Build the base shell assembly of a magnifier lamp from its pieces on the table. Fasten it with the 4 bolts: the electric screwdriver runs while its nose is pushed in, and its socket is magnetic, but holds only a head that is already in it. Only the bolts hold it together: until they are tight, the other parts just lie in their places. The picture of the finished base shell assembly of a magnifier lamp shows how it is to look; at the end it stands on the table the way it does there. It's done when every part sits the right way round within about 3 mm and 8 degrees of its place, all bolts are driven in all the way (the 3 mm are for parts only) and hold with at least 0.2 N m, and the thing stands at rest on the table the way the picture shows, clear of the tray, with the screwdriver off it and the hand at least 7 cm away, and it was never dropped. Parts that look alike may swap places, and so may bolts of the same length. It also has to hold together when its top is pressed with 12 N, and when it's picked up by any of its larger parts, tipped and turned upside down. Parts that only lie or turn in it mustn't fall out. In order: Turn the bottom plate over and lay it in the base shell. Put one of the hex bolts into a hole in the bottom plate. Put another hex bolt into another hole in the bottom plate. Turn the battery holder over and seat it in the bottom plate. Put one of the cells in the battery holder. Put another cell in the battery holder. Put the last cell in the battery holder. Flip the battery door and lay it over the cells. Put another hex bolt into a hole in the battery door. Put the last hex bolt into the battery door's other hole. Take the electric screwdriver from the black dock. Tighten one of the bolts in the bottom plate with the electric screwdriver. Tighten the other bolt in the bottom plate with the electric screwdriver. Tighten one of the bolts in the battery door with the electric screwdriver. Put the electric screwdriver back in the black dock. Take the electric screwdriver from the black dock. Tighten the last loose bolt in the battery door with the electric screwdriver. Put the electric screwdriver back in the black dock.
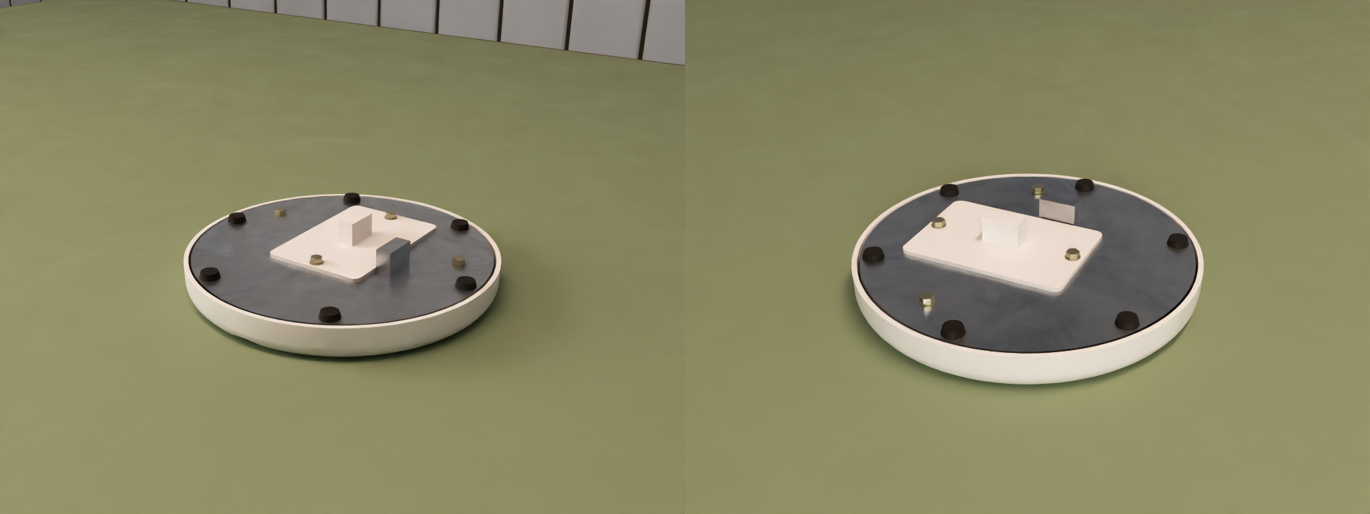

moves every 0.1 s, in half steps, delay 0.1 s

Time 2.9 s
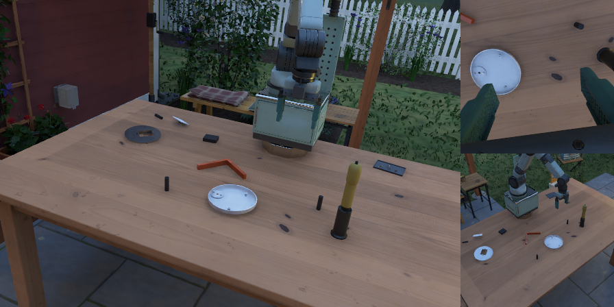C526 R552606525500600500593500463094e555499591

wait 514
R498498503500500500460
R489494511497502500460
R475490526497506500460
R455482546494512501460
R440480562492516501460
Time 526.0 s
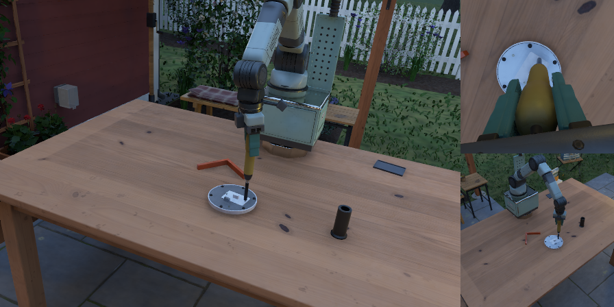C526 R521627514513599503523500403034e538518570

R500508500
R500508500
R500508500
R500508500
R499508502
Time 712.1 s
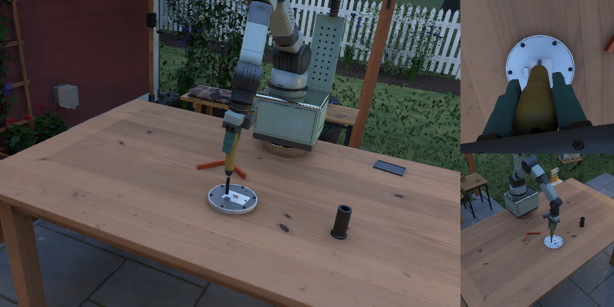C526 R505631523487599507537499593035e525517578

hold
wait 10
R502510501
R502504501
R502500501
R502500501497496500500
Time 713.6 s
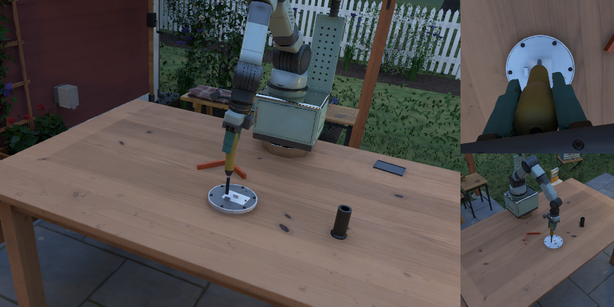C526 R505630523487599506537499593035e525516578

R502500501497492500500
R500492500
R500486500500498500500
hold
R498492499
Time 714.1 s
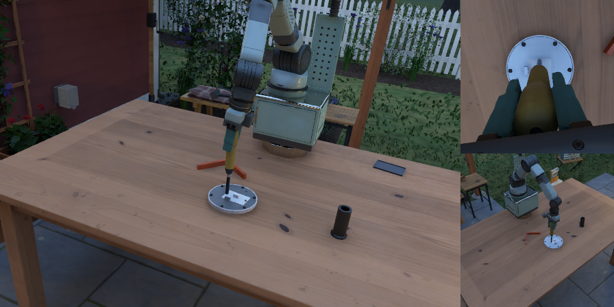C526 R505628523487599505534500594035e526515579

hold
R500498500
hold
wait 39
R501490498
R501476498
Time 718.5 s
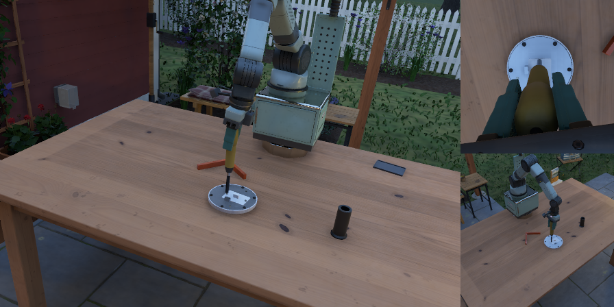C526 R505628523487599505534500594035e526515580

R517468491
R546472477
R570482465
R578496461
R563508468
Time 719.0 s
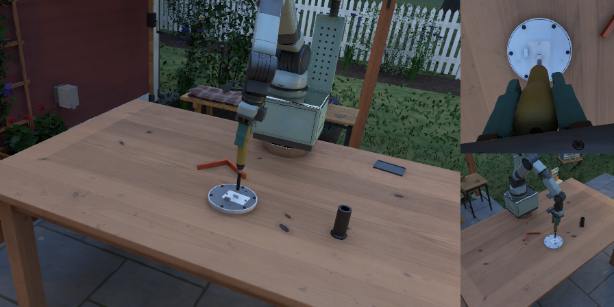C526 R517623517486599505534500594035e532513578

R537518481
R513516493498500499500
R504508498
R501500498
hold
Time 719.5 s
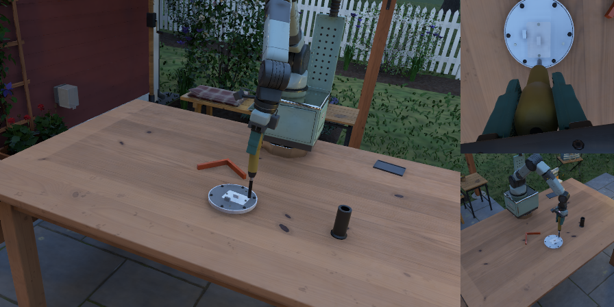C526 R522626514487599505534500594035e534515575

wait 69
R496498502
R492500504
R489504504
R492506504
R492506504
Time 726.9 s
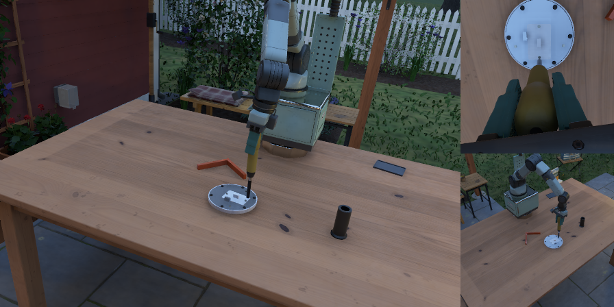C526 R520626515487599505534500594035e533516575

R496506502
R497506500
R499504502
R500502500
R500502500
